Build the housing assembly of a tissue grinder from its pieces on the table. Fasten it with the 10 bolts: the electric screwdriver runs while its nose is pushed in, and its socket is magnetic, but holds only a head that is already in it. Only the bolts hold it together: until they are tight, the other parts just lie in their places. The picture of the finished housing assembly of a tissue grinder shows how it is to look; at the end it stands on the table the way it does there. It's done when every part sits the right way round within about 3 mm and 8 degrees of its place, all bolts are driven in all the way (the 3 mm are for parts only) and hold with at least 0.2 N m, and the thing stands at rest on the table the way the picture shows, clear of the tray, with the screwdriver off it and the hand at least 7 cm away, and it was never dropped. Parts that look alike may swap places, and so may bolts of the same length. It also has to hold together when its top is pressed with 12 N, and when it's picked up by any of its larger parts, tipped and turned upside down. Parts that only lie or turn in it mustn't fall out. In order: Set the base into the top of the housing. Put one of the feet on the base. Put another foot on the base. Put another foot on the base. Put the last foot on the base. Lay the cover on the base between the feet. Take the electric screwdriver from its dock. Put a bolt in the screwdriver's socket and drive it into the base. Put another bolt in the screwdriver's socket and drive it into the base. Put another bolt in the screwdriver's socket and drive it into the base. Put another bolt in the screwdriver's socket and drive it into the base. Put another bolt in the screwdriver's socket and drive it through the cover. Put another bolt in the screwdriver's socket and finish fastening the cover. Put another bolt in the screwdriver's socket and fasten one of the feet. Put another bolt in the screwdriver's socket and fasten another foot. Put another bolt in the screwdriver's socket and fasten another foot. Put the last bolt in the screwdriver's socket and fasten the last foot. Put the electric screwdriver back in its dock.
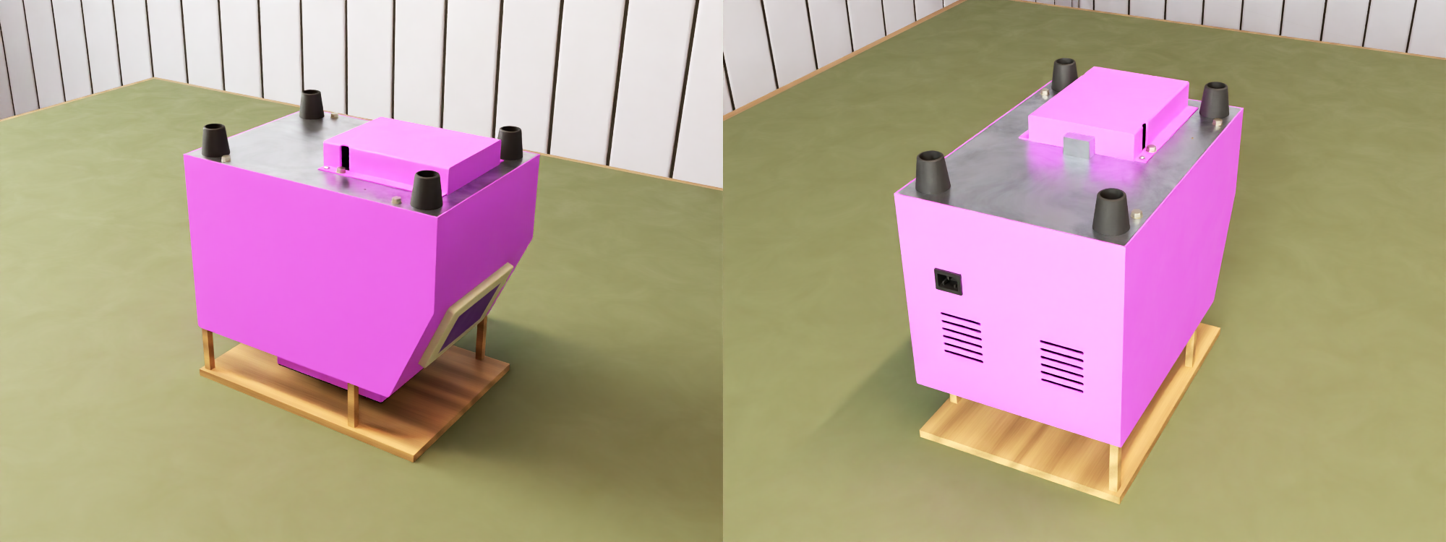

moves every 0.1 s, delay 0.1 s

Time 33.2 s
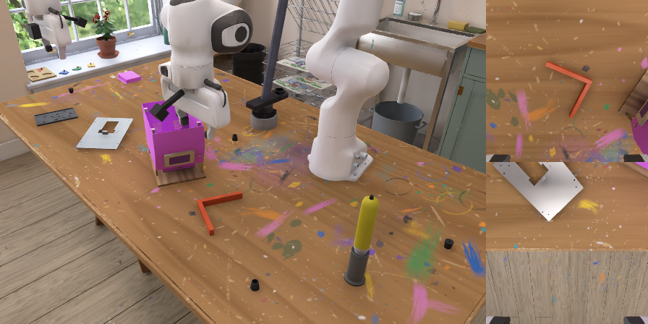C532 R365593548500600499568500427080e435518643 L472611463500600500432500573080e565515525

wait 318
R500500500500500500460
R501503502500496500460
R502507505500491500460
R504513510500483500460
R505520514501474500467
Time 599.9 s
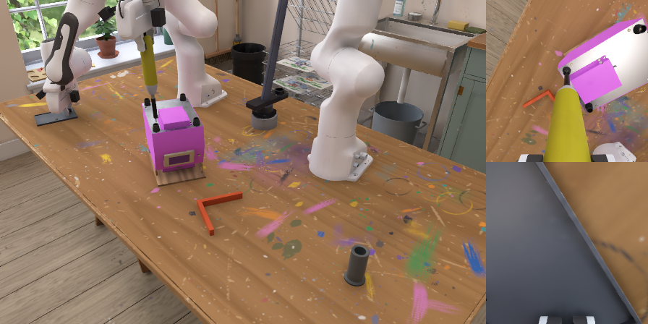C532 R328679628500600500507500600007e403543619 L440576508501600500522500598033e558516528

hold
hold
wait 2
R500500500500500500508
hold
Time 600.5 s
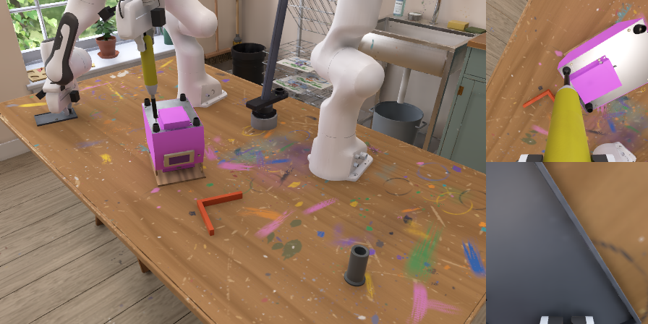C532 R328679628500600500507500600006e403543619 L440576508501600500522500598033e558516528

hold
hold
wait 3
R500499500
hold
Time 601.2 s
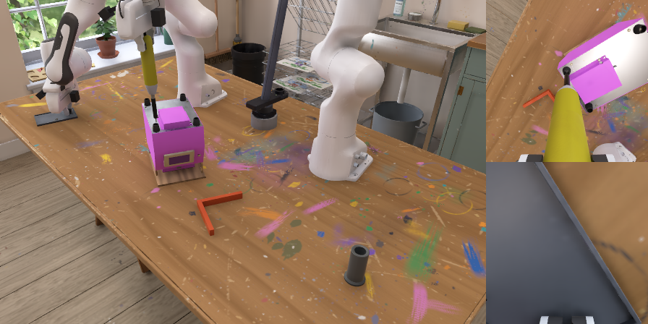C532 R328679628500600500507500600006e403543619 L440576508501600500522500598033e558516528

R499498500
R499498500
R496498499
R493500498
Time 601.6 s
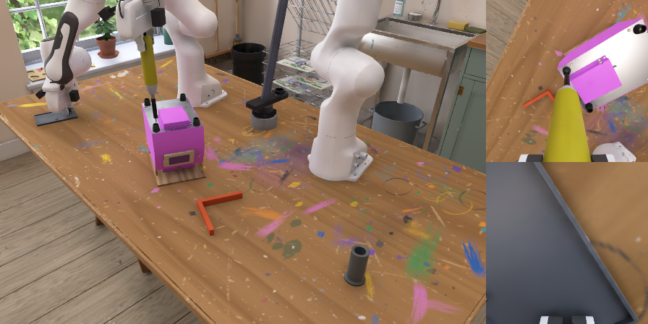C532 R328678628500600500507500600006e404542619 L440576508501600500522500598033e558516528

R491501498
R492500499
R495500500 L500500500
R497501501500500500514 L500501500
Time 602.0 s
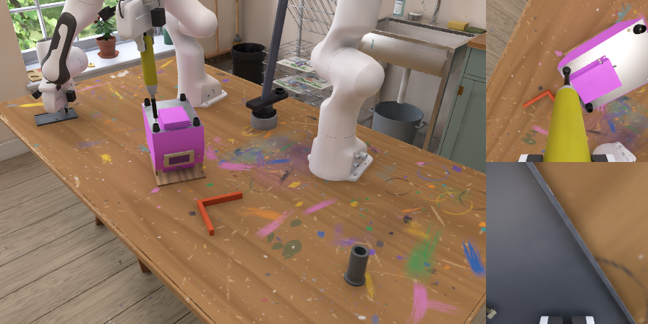C532 R325678627500600500507500600006e403544619 L440576508501600500522500598033e558516528

R499501500500500500505 L499503500
L499505500
R500500499500500500497 L499506500
L499505500
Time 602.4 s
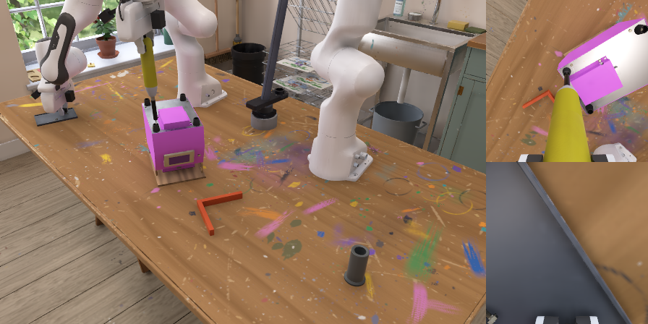C532 R324678627500600500507500600011e402544619 L440578508501600500522500598033e557516528

L499504500
R500500501500500500497 L500503500
R501500500 L500503500
R502500500 L499502501
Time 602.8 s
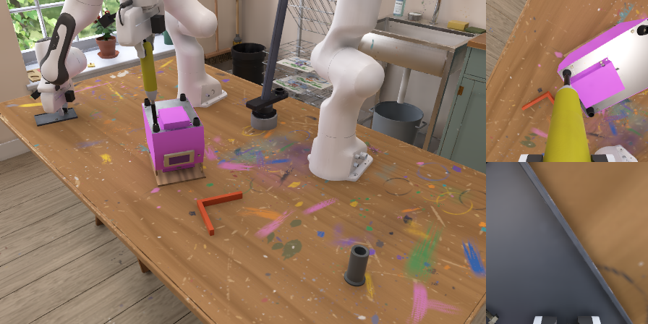C532 R324678627500600500507500600012e402544619 L439580507501600500522500598033e557516528

R505500499 L499502501
R508500499 L499502501
R509500499 L500502500
R507500500 L500502499
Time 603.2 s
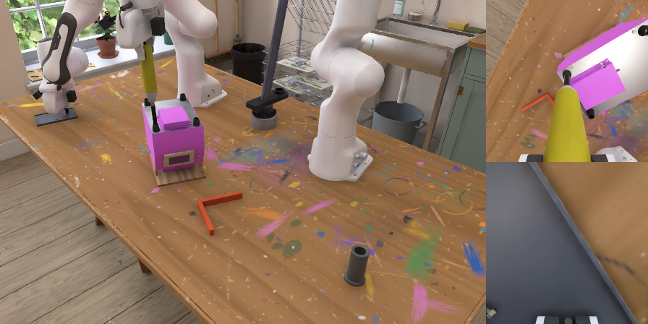C532 R326679627500600500507500600011e403543619 L439582508501600499522500598033e557516528

R504500500 L500504499
L500505499
R501500499
R501501500 L500504500
